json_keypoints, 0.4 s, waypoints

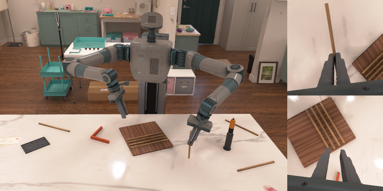R 592 -48 975, -1 34 -94, 99 -9 -5, 26. L 642 354 879, 1 -25 -97, 1 -97 25, 6. Base. Camera 1860 318 1775, -87 -18 -45, -21 98 3
{"right": {"points": [593.8, -88.7, 1088.0, 569.3, -45.9, 976.2, 615.0, -50.1, 974.1]}, "left": {"points": [641.6, 384.8, 995.5, 642.5, 341.9, 882.7, 642.3, 367.1, 876.2]}, "base": [0.0, 0.0, 0.000]}

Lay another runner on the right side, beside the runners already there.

{"right": {"points": [606.8, -36.9, 1101.4, 587.0, 38.7, 1007.5, 624.5, 16.4, 992.9]}, "left": {"points": [599.8, 322.3, 1047.1, 599.4, 257.1, 945.9, 599.2, 274.8, 936.5]}}
